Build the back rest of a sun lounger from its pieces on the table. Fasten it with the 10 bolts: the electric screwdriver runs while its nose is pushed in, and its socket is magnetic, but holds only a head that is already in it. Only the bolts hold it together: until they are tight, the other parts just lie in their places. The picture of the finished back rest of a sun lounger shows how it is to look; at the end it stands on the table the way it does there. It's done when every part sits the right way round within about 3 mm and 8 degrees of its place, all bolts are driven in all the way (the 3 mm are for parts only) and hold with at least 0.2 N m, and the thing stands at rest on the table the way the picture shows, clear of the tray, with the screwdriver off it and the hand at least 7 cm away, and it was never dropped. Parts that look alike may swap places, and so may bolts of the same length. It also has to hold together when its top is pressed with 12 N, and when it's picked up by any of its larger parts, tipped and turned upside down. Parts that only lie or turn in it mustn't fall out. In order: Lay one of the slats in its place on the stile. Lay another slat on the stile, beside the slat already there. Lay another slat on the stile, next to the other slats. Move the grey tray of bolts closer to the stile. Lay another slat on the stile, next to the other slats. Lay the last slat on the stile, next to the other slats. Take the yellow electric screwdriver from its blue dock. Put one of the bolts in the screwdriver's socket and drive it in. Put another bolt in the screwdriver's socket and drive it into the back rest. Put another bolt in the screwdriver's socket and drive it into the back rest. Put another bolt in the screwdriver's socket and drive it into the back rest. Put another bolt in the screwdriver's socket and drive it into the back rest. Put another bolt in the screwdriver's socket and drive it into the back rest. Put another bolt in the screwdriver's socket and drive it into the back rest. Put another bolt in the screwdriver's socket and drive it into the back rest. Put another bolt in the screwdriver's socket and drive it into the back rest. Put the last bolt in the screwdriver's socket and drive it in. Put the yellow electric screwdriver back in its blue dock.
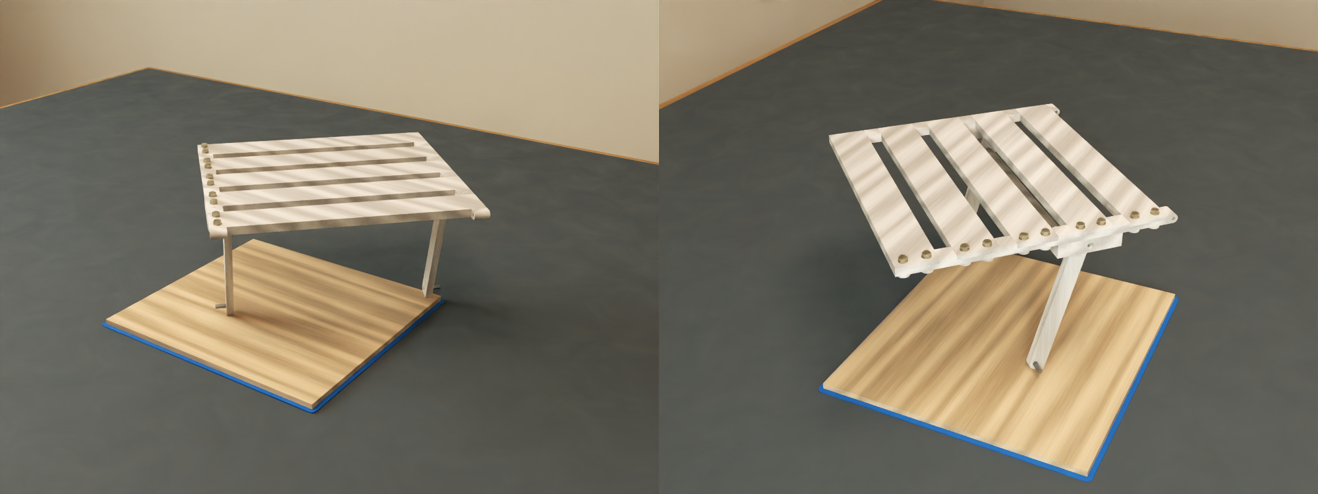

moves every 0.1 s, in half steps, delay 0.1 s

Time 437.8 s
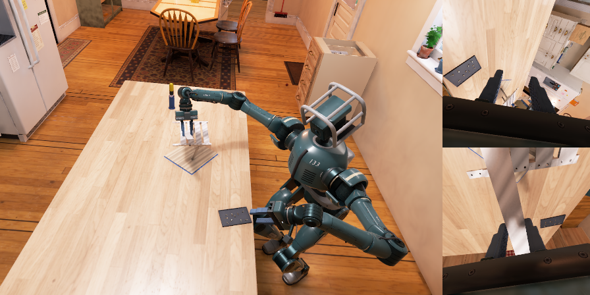C540 R474739553508591460598501521030e539707594 L550722412426561528442421518046e660711382

R447530594529506515500 L521518465444514478500
R445538595533508514500 L520528467446516474500
R447544587534508517500 L516534472448518473500e475470510
R455550577534508519500 L515538476451520472500
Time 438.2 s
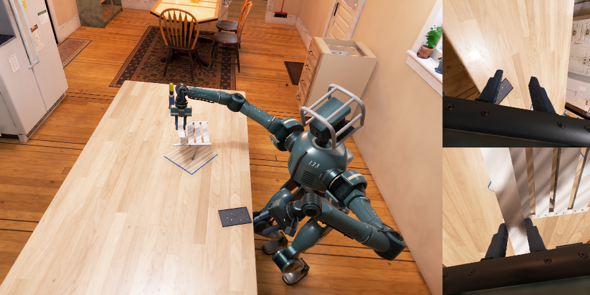C540 R462746574496598482599507516030e537708590 L555726404440580507434447553046e656705383

R466552560528508516500 L516540480454520469500
R477550534519506511500 L512542485458520470500
R488538515511502506500 L508534490468516476500
R495520502 L504522495480510484500
